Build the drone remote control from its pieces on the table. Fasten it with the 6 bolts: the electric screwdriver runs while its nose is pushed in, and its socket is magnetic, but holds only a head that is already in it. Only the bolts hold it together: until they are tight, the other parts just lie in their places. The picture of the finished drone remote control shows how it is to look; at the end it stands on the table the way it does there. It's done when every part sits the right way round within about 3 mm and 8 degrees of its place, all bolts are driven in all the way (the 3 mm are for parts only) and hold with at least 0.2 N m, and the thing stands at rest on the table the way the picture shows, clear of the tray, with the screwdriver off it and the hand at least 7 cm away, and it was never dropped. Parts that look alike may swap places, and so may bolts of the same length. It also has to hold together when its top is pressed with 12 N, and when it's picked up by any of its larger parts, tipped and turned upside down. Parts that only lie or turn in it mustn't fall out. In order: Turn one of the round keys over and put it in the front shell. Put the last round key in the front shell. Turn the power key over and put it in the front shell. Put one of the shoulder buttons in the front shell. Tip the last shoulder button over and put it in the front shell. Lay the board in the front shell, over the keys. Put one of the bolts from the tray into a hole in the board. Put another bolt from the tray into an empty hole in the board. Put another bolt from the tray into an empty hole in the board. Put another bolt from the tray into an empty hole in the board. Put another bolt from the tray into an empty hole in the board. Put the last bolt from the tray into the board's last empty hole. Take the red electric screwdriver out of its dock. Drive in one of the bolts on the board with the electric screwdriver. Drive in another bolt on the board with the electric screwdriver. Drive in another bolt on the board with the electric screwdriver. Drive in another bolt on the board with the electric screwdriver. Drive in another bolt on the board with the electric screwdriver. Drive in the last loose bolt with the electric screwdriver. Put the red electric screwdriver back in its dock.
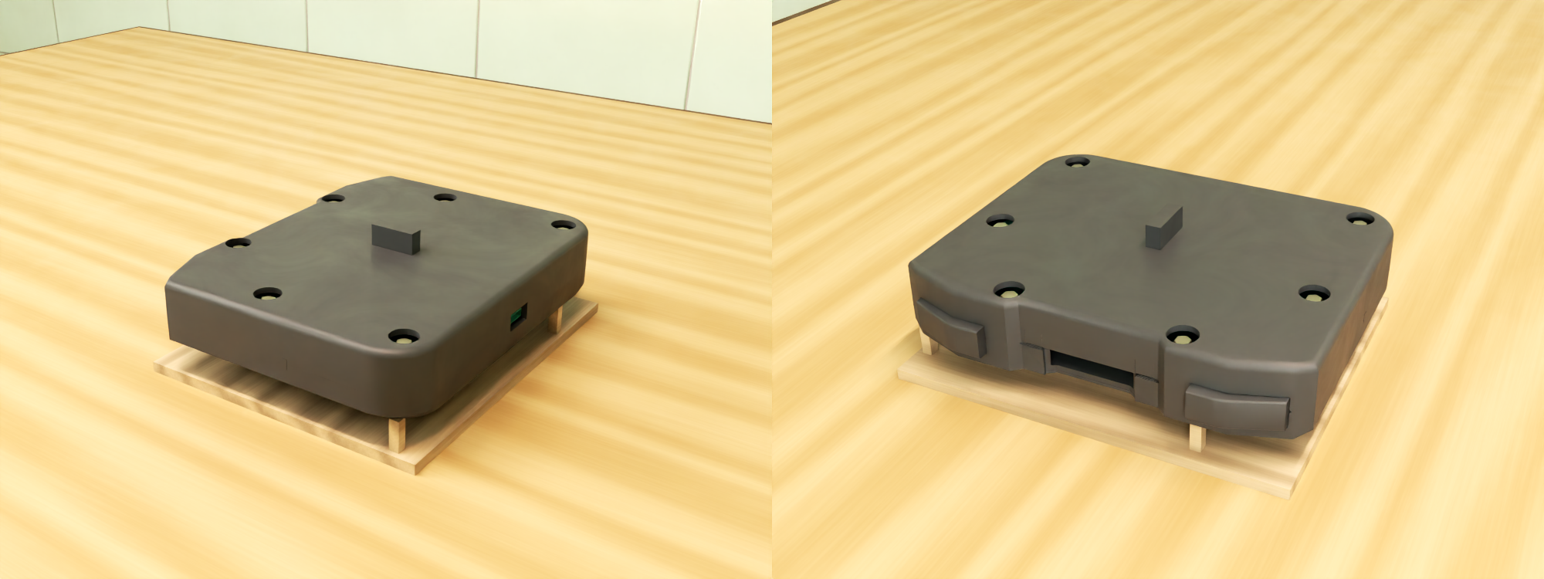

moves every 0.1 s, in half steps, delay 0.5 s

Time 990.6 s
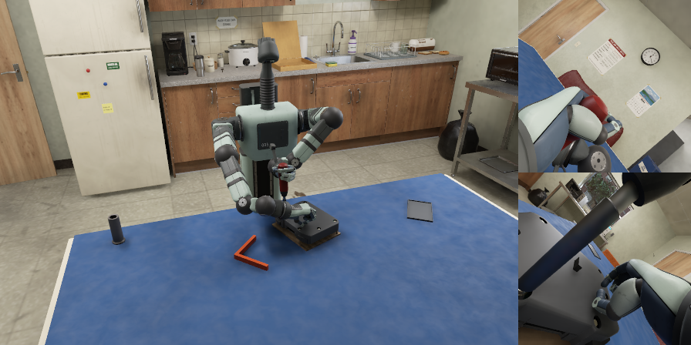C526 R539695542545589512586454522000t514530591i516549592m505537562r492534555e464643580 L511644544451472417413505549000t519478602i517472599m505461570r491465565e567618611

hold
hold
hold
hold
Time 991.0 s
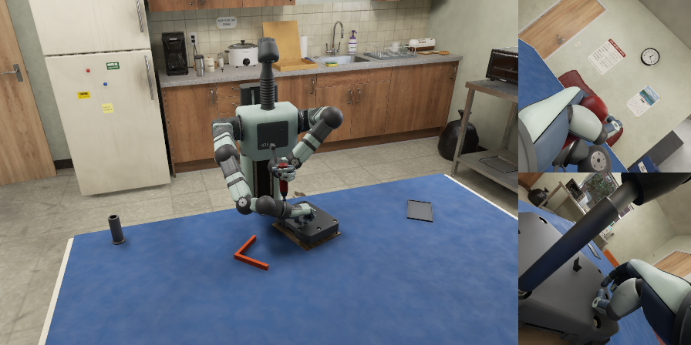C526 R539695542545589512586453522000t514530591i516549592m505537562r492534555e464643580 L511644544451471417413505549000t519478602i517472599m505461570r491465565e566618611

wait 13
L500496502
L500494502502500502500
L500496502
L500500504
L500502504500502500500
L500502504
L502504502500500500500
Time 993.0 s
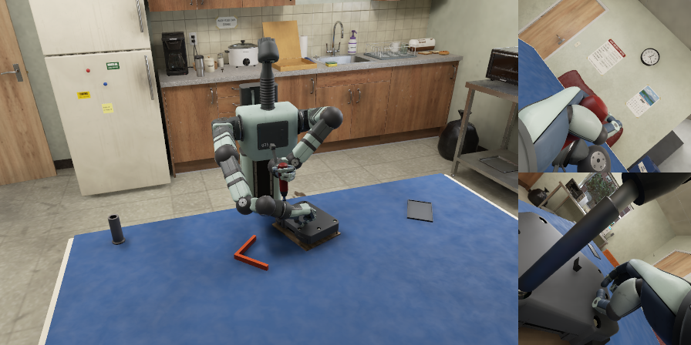C526 R539695542545589512586453522000t514530591i516549592m505537562r492534555e464643580 L511644544451471417413505549000t519478602i517472599m505461570r491465565e566618611

L502506502
L502496502
hold
hold
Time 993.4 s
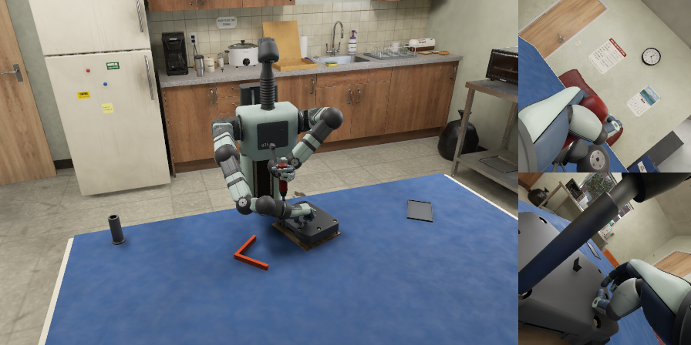C526 R539695542545589512586454522000t514530591i516549592m505537562r492534555e464643580 L511644544451471418413504550000t519478602i517472599m505461570r491465565e566619611

L500498504
hold
Li505520484
hold
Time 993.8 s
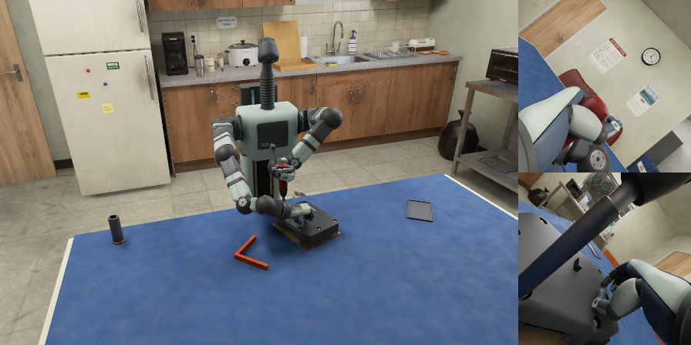C526 R539695542545589512586454522000t514530591i516549592m505537562r492534555e464643580 L511644544451471418413504550000t519478602i517472599m505461570r491465565e567619611

hold
Li505522482
hold
hold
